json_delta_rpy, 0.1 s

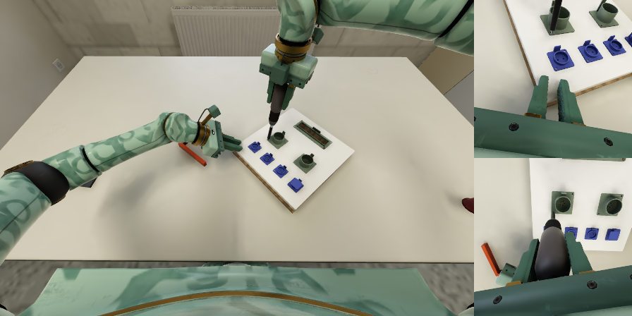R 544 -110 203, 0 0 -100, -57 -82 0, 34. L 511 -2 47, 13 -80 -58, -99 -16 0, 15. Base. Head 0 58. Camera 171 0 513, 53 0 -85, 0 -100 0

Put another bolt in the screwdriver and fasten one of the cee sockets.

{"right": {"position": {"x": 0.4, "y": -0.1, "z": 0.1}, "grip": 0.00}}
